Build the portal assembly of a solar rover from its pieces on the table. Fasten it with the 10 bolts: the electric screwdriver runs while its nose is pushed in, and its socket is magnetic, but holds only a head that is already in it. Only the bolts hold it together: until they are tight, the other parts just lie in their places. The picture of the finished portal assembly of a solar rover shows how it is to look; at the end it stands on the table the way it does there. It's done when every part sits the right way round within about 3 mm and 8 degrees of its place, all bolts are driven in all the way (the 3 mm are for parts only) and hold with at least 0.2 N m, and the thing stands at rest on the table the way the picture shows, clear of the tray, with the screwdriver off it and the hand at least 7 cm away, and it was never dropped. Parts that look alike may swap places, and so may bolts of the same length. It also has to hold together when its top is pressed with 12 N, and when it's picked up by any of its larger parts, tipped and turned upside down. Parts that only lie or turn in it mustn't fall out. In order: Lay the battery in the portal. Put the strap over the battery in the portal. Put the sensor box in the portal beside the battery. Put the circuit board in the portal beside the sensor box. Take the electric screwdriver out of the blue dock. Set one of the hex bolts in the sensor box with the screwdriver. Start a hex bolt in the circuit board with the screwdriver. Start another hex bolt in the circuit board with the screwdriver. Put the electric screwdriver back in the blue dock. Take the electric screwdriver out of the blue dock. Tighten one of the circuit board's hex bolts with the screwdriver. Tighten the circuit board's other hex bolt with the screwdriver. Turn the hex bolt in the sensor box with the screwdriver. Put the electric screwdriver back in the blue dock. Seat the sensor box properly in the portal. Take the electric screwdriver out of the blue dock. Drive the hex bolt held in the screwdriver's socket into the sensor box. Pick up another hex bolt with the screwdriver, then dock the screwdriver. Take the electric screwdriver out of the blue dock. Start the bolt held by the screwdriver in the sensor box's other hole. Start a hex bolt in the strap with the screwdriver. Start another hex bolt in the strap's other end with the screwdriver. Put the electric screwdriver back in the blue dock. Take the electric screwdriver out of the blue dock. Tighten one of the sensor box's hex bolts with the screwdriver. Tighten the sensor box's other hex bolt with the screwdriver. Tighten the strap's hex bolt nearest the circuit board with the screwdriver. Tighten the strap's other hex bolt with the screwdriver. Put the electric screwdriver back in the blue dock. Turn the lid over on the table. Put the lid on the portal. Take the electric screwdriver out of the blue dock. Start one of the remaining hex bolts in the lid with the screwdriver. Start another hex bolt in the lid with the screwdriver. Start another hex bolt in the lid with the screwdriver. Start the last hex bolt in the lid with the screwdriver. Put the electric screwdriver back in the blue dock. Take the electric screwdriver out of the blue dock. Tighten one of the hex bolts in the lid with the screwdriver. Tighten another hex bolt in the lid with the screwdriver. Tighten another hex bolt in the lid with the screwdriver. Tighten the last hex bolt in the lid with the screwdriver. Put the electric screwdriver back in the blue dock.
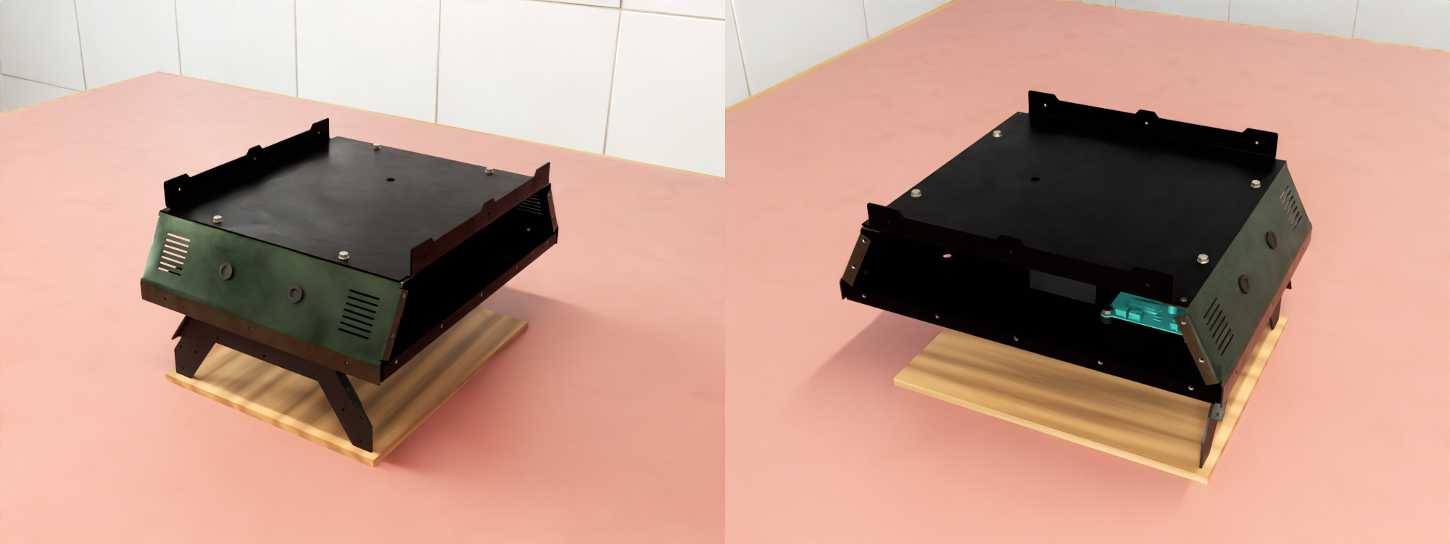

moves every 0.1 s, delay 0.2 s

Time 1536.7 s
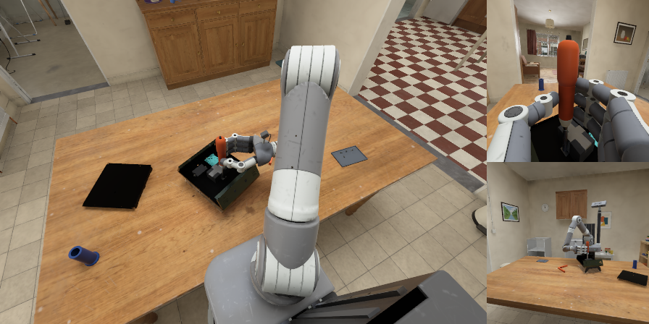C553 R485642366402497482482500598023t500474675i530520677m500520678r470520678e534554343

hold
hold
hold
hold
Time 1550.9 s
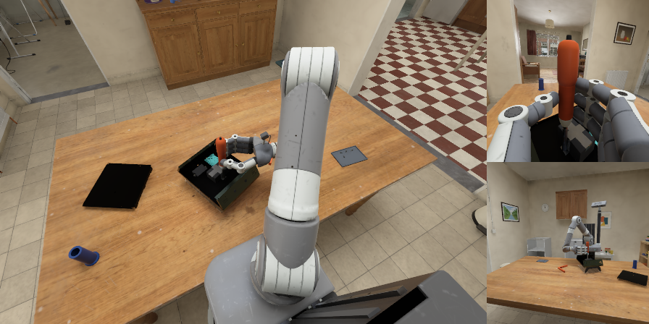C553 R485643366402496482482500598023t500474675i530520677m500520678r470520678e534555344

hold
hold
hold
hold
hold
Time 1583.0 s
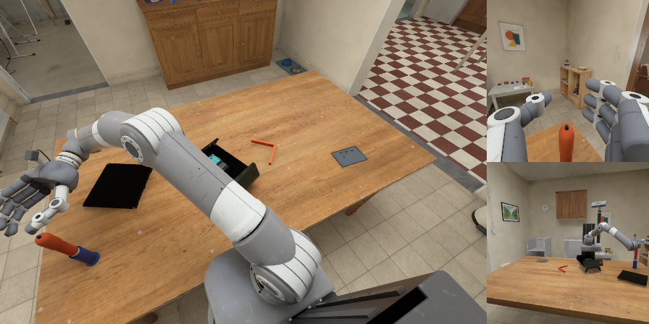C553 R368619294491498400400503509057t500459676i530539678m500539678r470539678e454578325

hold
Rt500496501i500504501m500504501r500506501
Rt500483505i500517504m500517504r500524503
Rt500469505i500529504m500529504r500549499
Rt500459500i500541499m500541499r500572480
Rt500466496i500530497m500530497r500552481
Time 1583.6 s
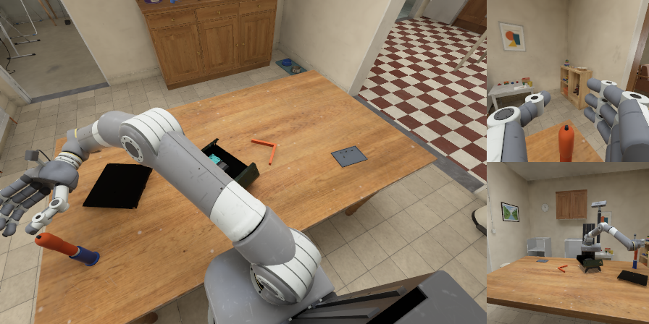C553 R368619294491497400400503509068t500454677i530545680m500545680r470548680e454578325

Rt500479496i500521496m500521496r500532482
Rt500489497i500510498r500514490
Rt500492498r500508494
Rt500496499
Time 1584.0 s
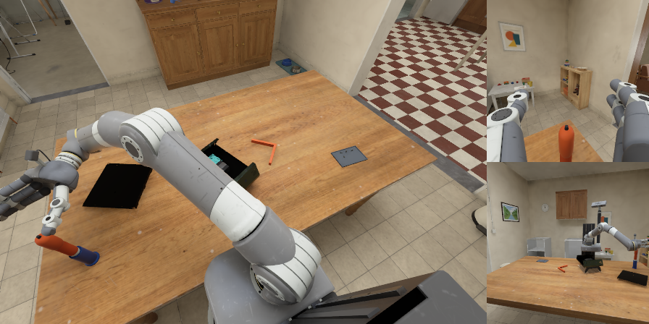C553 R368619294491497400400503509149t500413678i530585679m500586679r470617663e454578325

hold
hold
hold
hold
hold
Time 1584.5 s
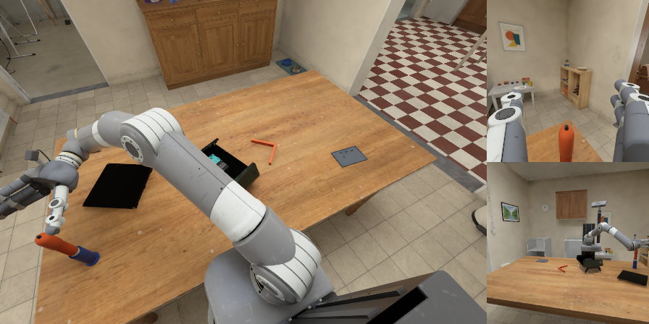C553 R368619294491497400400503509152t500407676i530591678m500590678r470625657e454578325

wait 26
Rt500501500i500499500
R500500501502500500500t500505500i500495500m500495500
R499500501505500500500t500506500i500494500
R499500500509500499500t500511499i500489499m500489499
R499500500512500499500t500510499i500489499m500490499e499487486
R499501499515499499500t500509499i500489499m500489499
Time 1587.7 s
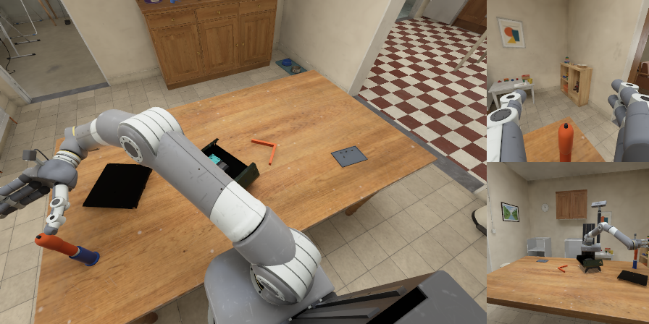C553 R367620294491503400400503509149t500413677i530584679m500585679r470625657e454577324

R499501499517499499500t500507500i500488500m500488500
R500500500518500499500t500506500i500487500m500488500
R500499500519500499500t500507500i500487500m500487500
R500500499519500499500t500508499i500487500m500488500
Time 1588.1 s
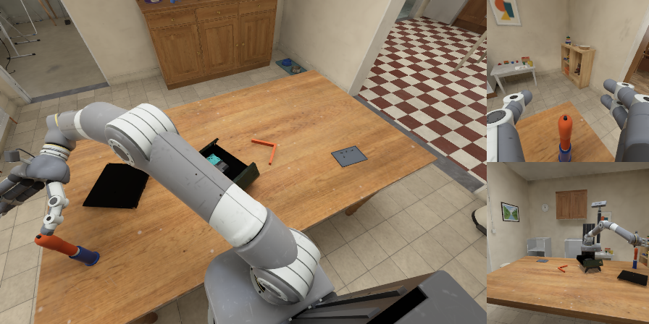C553 R367620294492526404400503509122t500424676i530569678m500569678r470625657e455571318

R500501498518499499500t500508499i500487500m500488500
R500501499518499499500t500509499i500487500m500488500
R500501499518500499500t500510500i500488500m500488500
R501501498518500499500t500511500i500495500m500495500
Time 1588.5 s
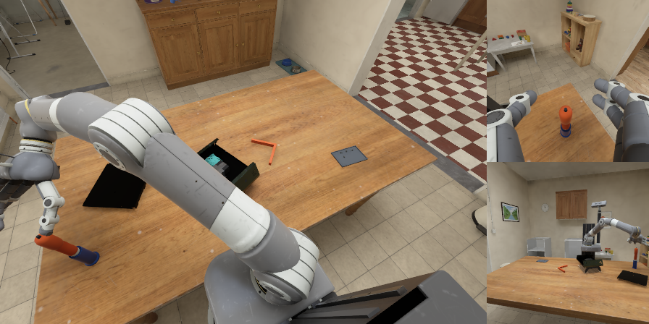C553 R367621294494552415400502509098t500433676i530552678m500554678r470625657e456563310

R501501498519500499500t500511500i500496500m500495500
R500501498519499499500t500511500m500496500
R500500498518499499500t500511500
R500501499518500499500t500503500i500496500m500497500r500499500
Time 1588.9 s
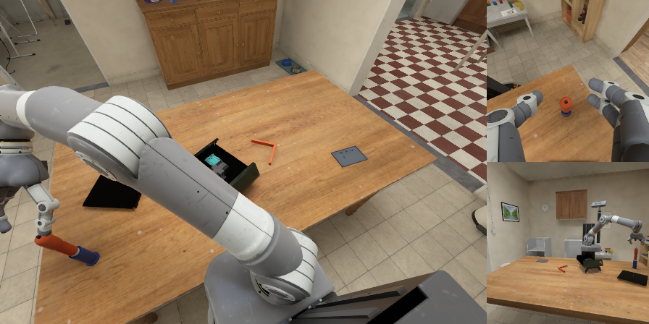C553 R367623294495573432400502509077t500445676i530544678m500545678r470625657e458556300

R500501499519500499500t500510499i500490499m500490499r500497503
R500501498519499499500t500519497i500484497m500484497r500494505
R500501498518499499500t500520496m500486497r500492506
R500502498518500499500t500497501i500509501m500508501r500505496e504493473
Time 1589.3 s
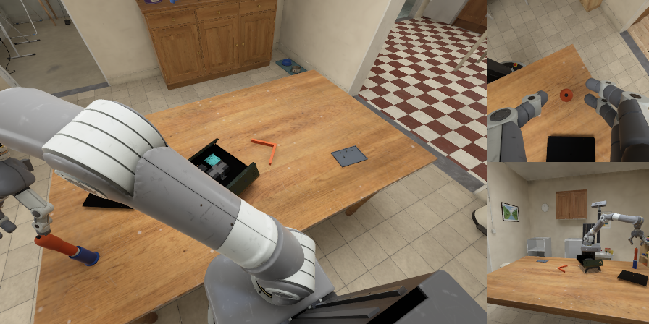C553 R367623294496589455400501509060t500454675i530537677m500537677r470621660e460550291

R500501499519500499500
R500503497518499499500i500512502
R500506498517499499500t500495501
R500512499513499500500
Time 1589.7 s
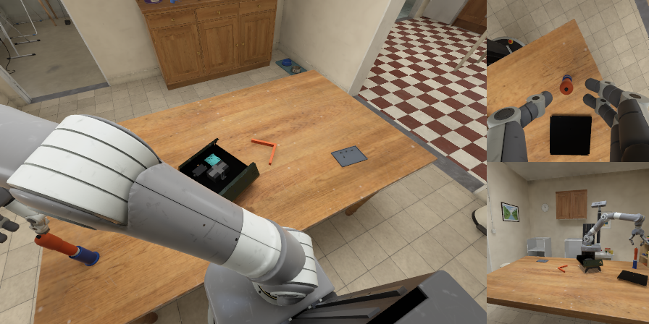C553 R367624294498598481400500509058t500458675i530540677m500540678r470623659e462547280

R500518498509500500500
R501525499505500500500
R501530499
R501533500501500500500
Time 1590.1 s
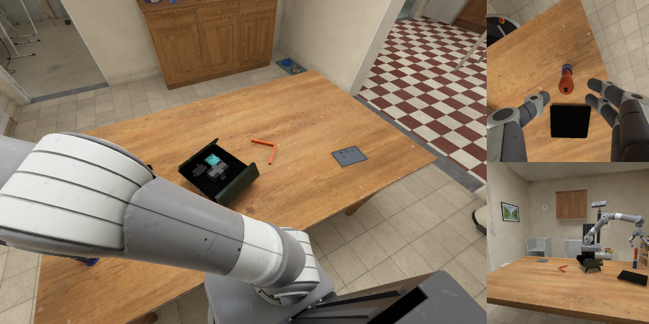C553 R367631294499600498400499508063t500456676i530542678m500542678r470623659e463546273

R500535500
R500536499
R500534500
R500528501
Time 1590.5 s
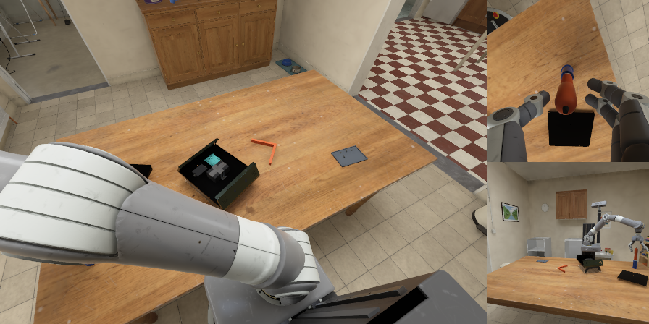C553 R367646294499600500400499508063t500456676i530542678m500542678r470623659e460549272

R500520500
R501511500
R501504500
hold
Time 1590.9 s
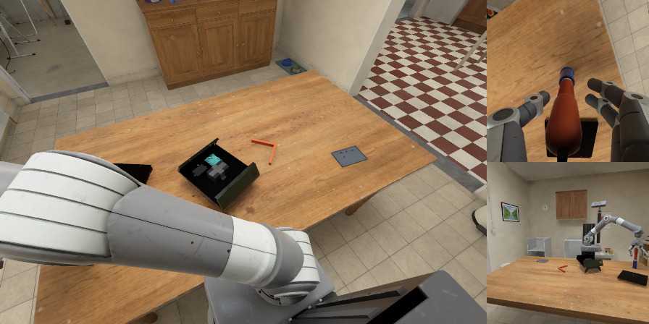C553 R367657294499600500400499508063t500456676i530542678m500542678r470623659e457552272

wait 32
R500502500t500502500i500499500m500499500
R500505500t500509498i500494499m500494499r500499500
R500507501t500516497i500488498m500488498r500496503
R500506501t500519496i500485498m500485498r500493506
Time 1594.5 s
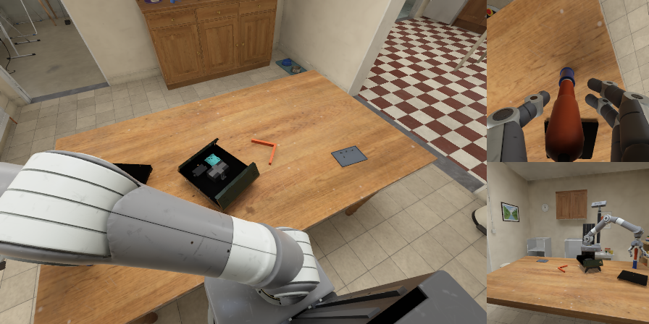C553 R367658294499600500400499508063t500456676i530542678m500542678r470623659e457552272

R500504500t500495501i500503501m500503501r500508492
Rr500510491
hold
Rt500503501i500496501m500496501r500505495
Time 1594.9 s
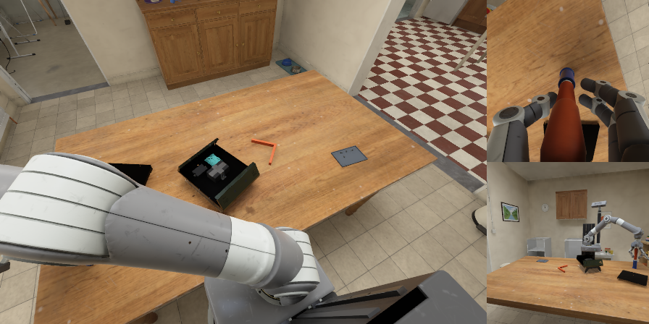C553 R367661294499600500400499508037t500470673i530531677m500531676r470616664e456553272

Rt500504500i500495500m500496500
Rt500504500i500495500m500495500
Rt500504500i500495500m500495500
Rt500504500i500495500m500495500
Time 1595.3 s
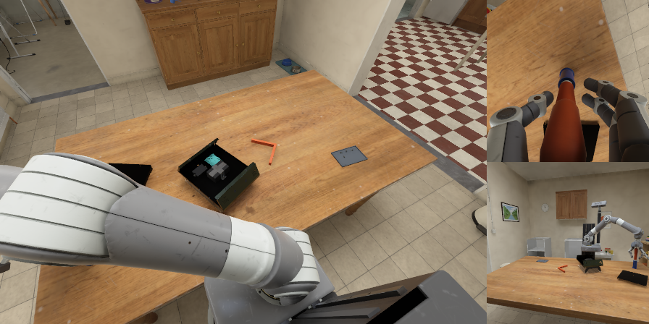C553 R367661294499600500400499508048t500463676i530535678m500535678r470619662e456553272

Rt500504500i500495500m500495500
Rt500504500i500495500m500495500
Rt500504500i500495500m500495500
Rt500504500i500495500m500495500
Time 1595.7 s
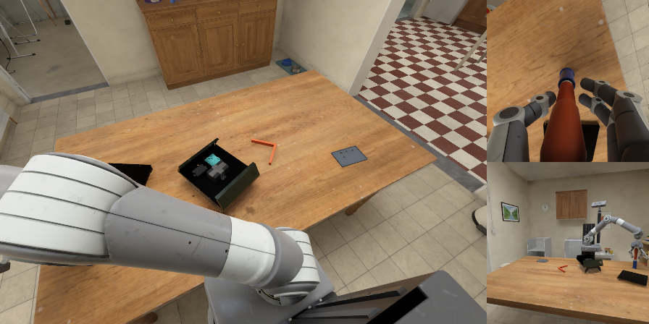C553 R367661294499600500400499508039t500467675i530529678m500529678r470619662e456553272

Rt500504500i500495500m500495500
Rt500504500i500495500m500495500
Rt500504500i500495500m500495500
Rt500499500i500495500m500495500
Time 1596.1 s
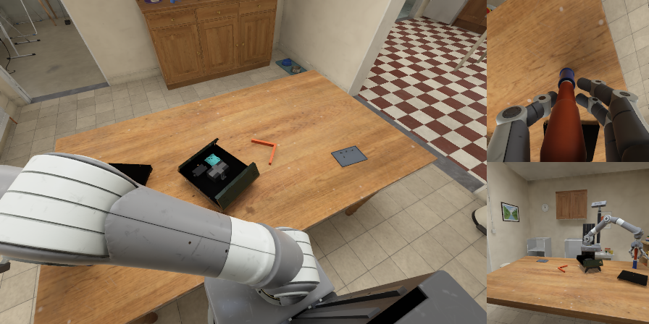C553 R367661294499600500400499508028t500472675i530523678m500523678r470619662e456553272

Ri500495500m500495500
Ri500495500m500500499
Ri500495500m500501500
Ri500495500
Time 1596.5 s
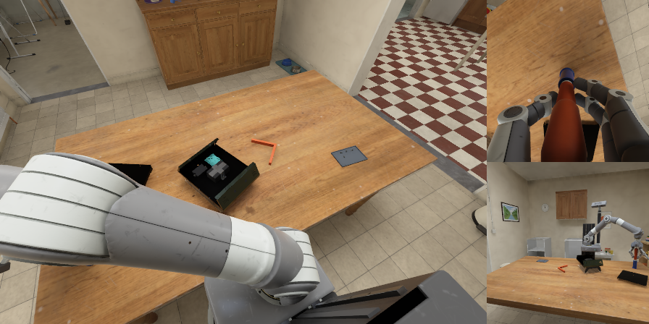C553 R367661294499600500400499508024t500472676i530517678m500519678r470619662e456553272

Ri500495500
Ri500495500
Ri500499500m500499500
Rt500510497i500493497m500491497r500504497
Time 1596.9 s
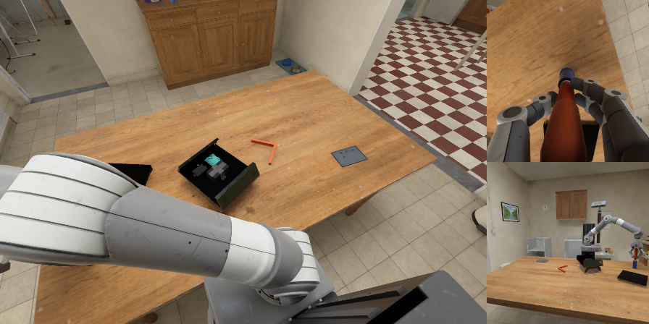C553 R367661294499600500400499508025t500471676i530512678m500520678r470619662e456553272

Rt500520493i500486493m500483494r500501500
Rt500527489i500481490m500478491r500496503
Ri500484492r500491507
Rm500478491r500492506
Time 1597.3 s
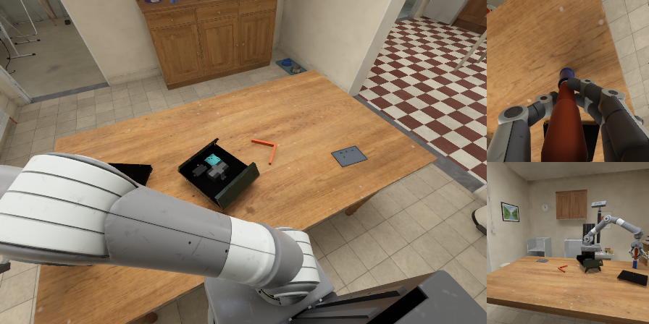C553 R367661294499600500400499508020t500475675i530506676m500518678r470620661e456553272

Rr500496503
Rr500498501
Rm500477490
hold
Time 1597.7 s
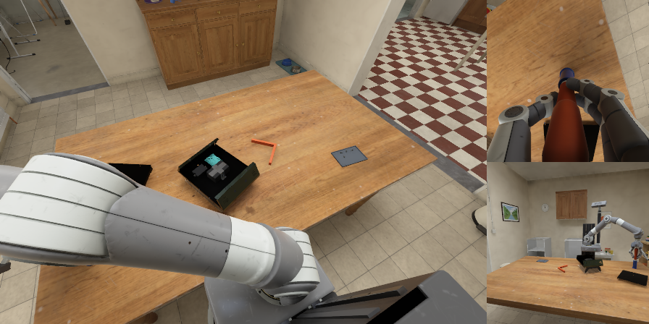C553 R367661294499600500400499508019t500475675i530505676m500518678r470609670e456553272

Rr500496502
Rr500495503
Rr500494503
Ri500486493r500495503
Rr500496502
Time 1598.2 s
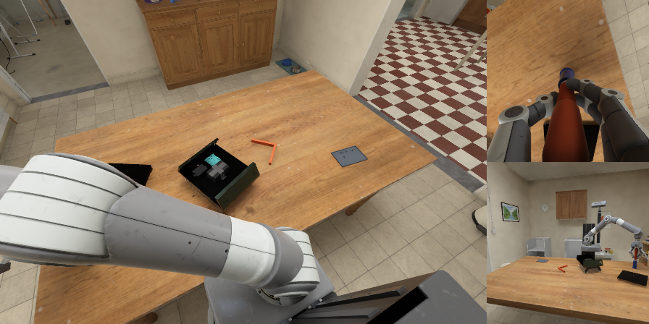C553 R367661294499600500400499508019t500475675i530505676m500518678r470605672e456553272

Rr500496502
Rt500525490r500498501
Ri500486494r500498501
Rr500498501
hold
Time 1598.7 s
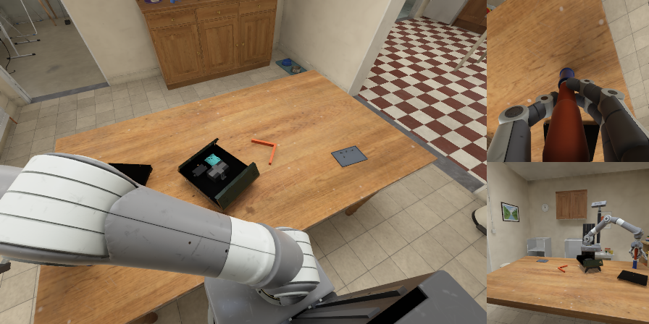C553 R367661294499600500400499508019t500475675i530505676m500518678r470599675e456553272

Ri500486493
Rr500499500
hold
Rr500499500
Rr500498500
hold
hold
hold
hold
hold
hold
hold
Ri500487494
hold
hold
hold
hold
Rm500476489
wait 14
Ri500488495
Rm500475489
hold
hold
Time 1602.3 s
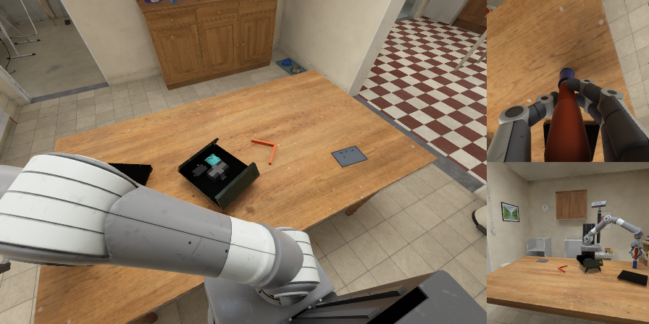C553 R367661294499600500400499508019t500476675i530506677m500518678r470594676e456553272

hold
hold
hold
hold
hold
Rm500475488
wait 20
Ri500489495
Rm500474488
hold
hold
hold
hold
hold
hold
hold
hold
hold
hold
hold
hold
hold
hold
Rm500474487
hold
hold
hold
hold
hold
hold
hold
hold
hold
hold
hold
hold
hold
Ri500490496
hold
hold
hold
hold
hold
hold
hold
hold
hold
hold
hold
Rm500473487
hold
hold
hold
hold
hold
hold
hold
hold
hold
hold
hold
hold
hold
hold
hold
hold
hold
hold
hold
Rm500473486
hold
hold
hold
hold
hold
hold
hold
Ri500491496
hold
hold
hold
hold
hold
R500497501
R500490501e503497496
R500480501
R500469500
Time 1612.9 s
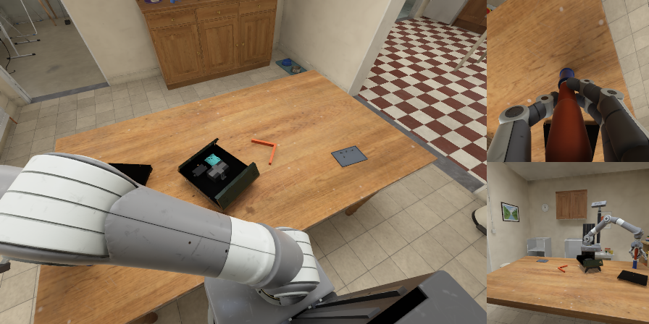C553 R367661294499600500400499508019t500476675i530506677m500518678r470594676e456553272

R500464501
R500462501t500524490
R500463502
R502468505500498500500
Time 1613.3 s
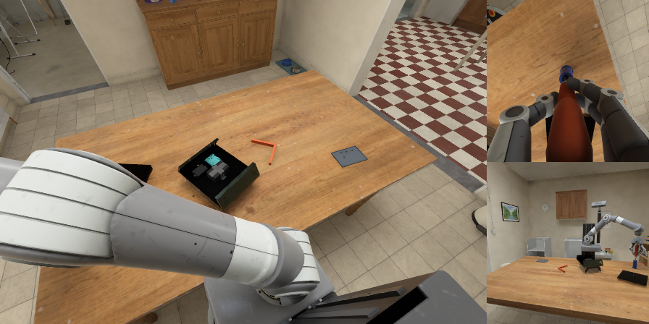C553 R367649294498600500400498508019t500476675i530506677m500518678r470594676e459550271

R507474512500496500500
R516485525500493499500
R523492535500490499500
R527495539500488499500
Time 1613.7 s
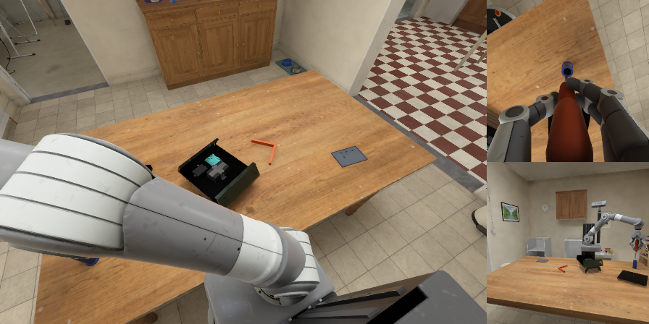C553 R368635297498600500400498505018t500476675i530506677m500518678r470594676e463546273

R528493537500487499500
R531493536500487499500e517489511
R533493537500488499500
R533493537500488499500
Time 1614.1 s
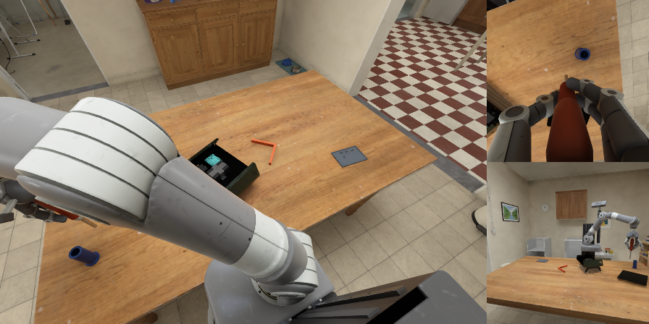C553 R379633313499600500401499487018t500476675i530506677m500518678r470594676e470541280

R534492537500487499500m500472486
R534491534500487499500
R535491533500488499500
R534492533500488499500
